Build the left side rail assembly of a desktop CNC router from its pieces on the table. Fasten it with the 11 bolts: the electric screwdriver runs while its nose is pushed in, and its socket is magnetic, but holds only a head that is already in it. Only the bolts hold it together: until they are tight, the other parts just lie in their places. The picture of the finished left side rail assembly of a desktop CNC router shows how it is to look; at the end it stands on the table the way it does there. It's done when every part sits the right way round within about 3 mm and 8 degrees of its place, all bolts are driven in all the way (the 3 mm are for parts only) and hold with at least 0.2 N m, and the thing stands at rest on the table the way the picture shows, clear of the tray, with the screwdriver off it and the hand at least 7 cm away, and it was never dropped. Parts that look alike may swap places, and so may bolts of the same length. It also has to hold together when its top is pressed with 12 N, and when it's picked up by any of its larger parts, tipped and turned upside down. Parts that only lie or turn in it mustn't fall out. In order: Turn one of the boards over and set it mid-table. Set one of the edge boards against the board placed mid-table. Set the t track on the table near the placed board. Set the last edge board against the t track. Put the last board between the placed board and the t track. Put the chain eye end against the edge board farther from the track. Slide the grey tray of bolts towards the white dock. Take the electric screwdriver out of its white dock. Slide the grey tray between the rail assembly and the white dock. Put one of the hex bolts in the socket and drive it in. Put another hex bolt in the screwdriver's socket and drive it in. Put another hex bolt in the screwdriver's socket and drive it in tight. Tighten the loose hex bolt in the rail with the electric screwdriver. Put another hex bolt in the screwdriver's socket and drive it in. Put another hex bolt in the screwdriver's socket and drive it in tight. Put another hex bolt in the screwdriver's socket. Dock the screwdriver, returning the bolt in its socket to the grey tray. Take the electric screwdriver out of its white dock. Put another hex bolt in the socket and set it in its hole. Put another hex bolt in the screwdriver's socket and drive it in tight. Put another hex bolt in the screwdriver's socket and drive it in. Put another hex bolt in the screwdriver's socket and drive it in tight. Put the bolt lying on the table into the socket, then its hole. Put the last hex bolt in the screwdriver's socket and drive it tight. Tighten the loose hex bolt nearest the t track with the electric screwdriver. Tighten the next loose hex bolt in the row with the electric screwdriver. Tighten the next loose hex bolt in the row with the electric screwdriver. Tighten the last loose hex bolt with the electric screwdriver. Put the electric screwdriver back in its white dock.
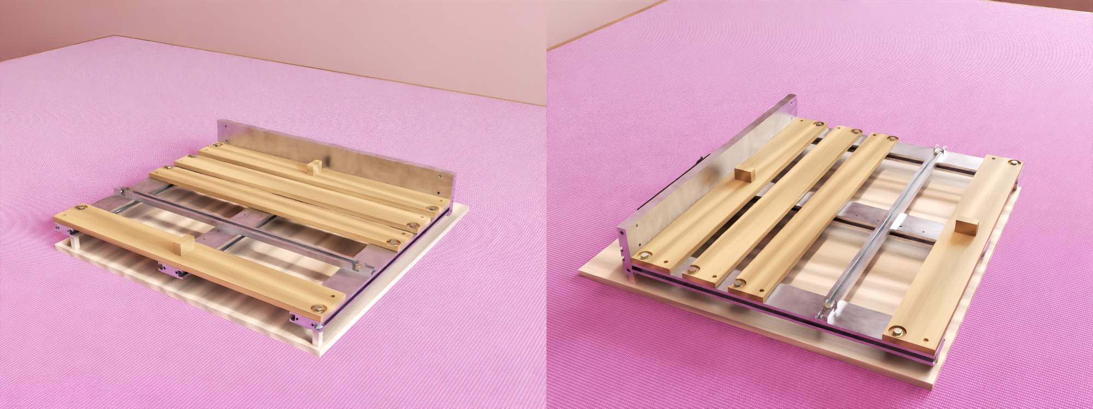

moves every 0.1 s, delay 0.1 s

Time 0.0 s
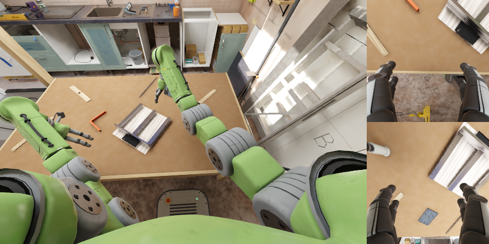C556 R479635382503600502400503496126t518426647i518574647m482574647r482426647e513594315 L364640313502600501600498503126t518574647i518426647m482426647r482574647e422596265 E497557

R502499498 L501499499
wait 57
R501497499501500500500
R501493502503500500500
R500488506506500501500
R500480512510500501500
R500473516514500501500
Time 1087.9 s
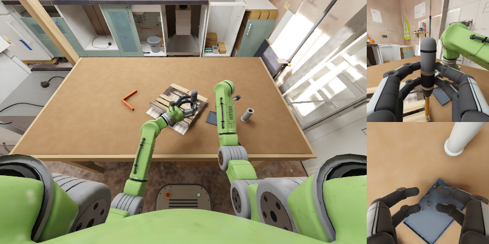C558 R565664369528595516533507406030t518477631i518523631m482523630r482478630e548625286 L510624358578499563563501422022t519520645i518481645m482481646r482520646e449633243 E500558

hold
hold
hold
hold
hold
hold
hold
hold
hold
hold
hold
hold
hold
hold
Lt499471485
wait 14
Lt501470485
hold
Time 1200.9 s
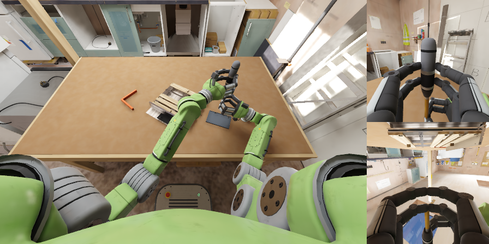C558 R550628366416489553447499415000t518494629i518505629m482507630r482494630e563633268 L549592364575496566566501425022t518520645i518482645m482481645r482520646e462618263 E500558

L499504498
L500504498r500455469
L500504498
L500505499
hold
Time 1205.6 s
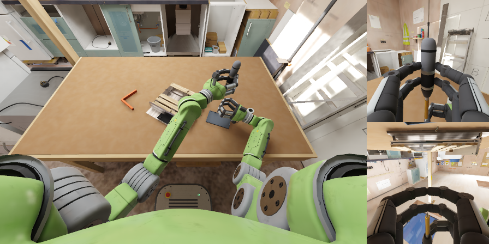C558 R550635366416489553447499415000t518493630i518505630m482505629r482494630e563634268 L549592364575497566566501425022t519519645i518482645m482481645r482519646e462618264 E500558

hold
hold
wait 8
Lt500472487
hold
hold
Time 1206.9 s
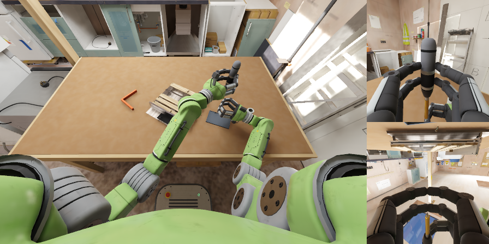C558 R550635366416489553447499415000t518493630i518505630m482505629r482494630e563634268 L549592364575497566566501425022t518519645i518482645m482481645r482519646e462618264 E500558

hold
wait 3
R500499499 L498499499
R503499497 L494502499
R506500494500500499500 L488507499
R510502491500499497500 L479514501501501500500
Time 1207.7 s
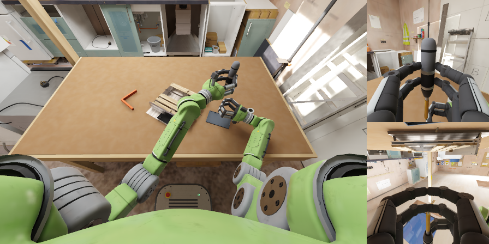C558 R551635365416489553447499415000t518493630i518505630m482505629r482494630e563634268 L548593364575497566566502425022t518519645i518482645m482481645r482519646e462618263 E500558

R512503491500498494500m500498499 L472520502501501499500
R510505495500497487500t500497500i500503500m500504500r500497500 L465527501500501499500
R504507499499495480500t500488502i500513501m500513501r500487501 L462532501500501499500
R498507503499493474500t500483502i500519501m500519501r500481501 L461532502501501498500
R494508506498491471500t500486502 L463531502
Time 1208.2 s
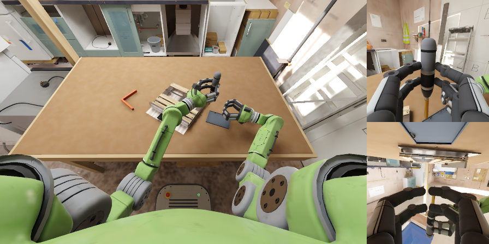C558 R555639363413510548453510412010t518486631i518512630m482512630r482488630e566632270 L531607365577495564564501423022t518519646i518482645m482481645r482519646e455626258 E500558

R492507508498489470500t500492501 L466528502501501499500
R492506508498488470500t500497500 L471527501
R492507508498487471500 L478523501500501499500
R492509507497486472500t500500498 L486518500
R493510506496485472500 L493512499
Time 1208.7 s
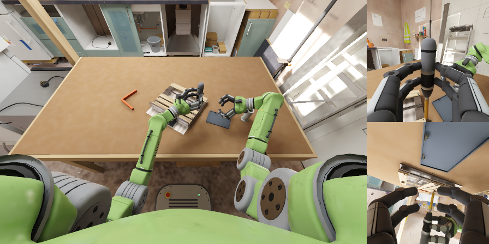C558 R551645367423557528484524404034t518474632i518525631m482525630r482475631e567625281 L516621366578493563563501422022t518519646i518482645m482481645r482519646e451633253 E500558

R494510504495485473500 L498508498t500472486
R495510502495484474500
R496510502494482475500
R496512502493482476500e483478524
R496513503493483477500 Le500500501
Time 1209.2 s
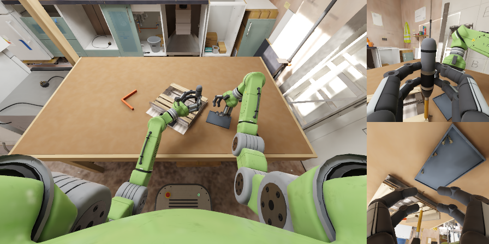C558 R550653368454589500524513404034t518475630i518525631m482525630r482475631e561616295 L516624366578493563563501422022t518519645i518482645m482481646r482519646e451634252 E500558

R496514502494485481500e482486519
R497515502495489486500
R498510501497493491500
R499508498499497496500
R499503498500499499500
